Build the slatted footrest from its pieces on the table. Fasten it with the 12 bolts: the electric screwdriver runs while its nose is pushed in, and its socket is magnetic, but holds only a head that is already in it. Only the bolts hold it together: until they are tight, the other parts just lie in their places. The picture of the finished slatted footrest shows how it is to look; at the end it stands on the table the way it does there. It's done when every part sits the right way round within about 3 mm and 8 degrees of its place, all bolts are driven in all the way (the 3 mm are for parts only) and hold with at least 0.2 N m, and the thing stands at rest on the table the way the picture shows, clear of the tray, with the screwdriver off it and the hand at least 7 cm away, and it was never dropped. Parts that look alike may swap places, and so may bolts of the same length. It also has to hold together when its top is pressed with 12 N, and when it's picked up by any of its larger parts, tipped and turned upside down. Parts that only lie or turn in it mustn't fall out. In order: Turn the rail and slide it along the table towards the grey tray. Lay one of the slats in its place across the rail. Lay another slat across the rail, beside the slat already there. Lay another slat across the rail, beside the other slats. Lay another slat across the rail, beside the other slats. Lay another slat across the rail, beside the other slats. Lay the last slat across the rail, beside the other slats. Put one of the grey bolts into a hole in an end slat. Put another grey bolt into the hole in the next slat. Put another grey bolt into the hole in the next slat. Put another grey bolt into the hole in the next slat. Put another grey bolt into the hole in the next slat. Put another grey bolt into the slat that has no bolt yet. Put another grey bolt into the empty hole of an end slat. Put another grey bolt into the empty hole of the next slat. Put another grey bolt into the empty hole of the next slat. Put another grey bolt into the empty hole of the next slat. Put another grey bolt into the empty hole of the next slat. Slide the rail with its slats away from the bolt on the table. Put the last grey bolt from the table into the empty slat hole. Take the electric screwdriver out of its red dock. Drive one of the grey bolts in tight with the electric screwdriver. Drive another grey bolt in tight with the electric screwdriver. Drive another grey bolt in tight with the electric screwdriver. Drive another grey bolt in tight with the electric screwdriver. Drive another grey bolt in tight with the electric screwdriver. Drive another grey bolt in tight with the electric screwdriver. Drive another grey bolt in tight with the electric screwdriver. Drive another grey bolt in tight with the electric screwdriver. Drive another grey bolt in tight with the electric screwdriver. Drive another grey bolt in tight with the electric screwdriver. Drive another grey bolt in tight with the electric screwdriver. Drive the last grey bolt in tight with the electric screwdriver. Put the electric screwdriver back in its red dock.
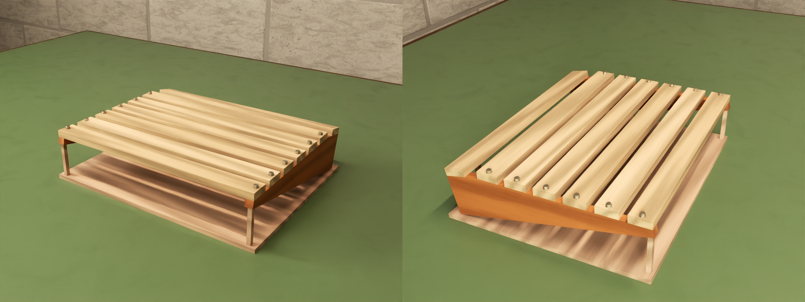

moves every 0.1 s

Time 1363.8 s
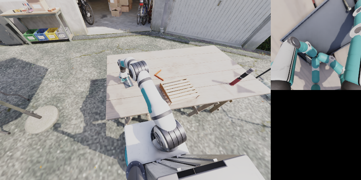C555 R469702422501600498407500464006t500490630i604466637m507509631r493509631l398467638e505590342 E489555

R501486499i497501502
R502490498501500499500t500501500
R502495497502500496500i498500501
R502498494504499492500
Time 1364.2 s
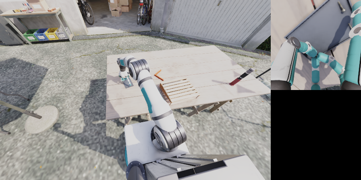C555 R469698422504600499407503464006t500490630i601467639m507508631r492509631l400468640e505587340 E489555

R502499490506499486500r502499499
R502501487508499483500
R501503487508499482500
R501505489507499485500m498499499
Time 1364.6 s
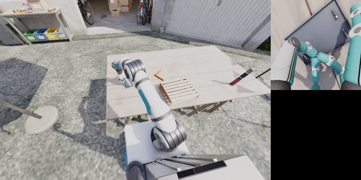C555 R470698418526596509411527464005t500490630i599467640m507508631r493509631l401468640e498585336 E489555

R501506493505499490500t500501500
R501506496503499495500
R501504498501500498500
R501502499500500499500r502499499
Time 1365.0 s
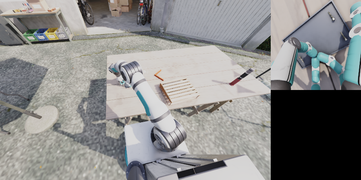C555 R471701416535593514414538465005t500491631i599467640m507508631r493509631l401468640e495587335 E489555

R501500499
hold
hold
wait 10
R501501499i500501500l501500500
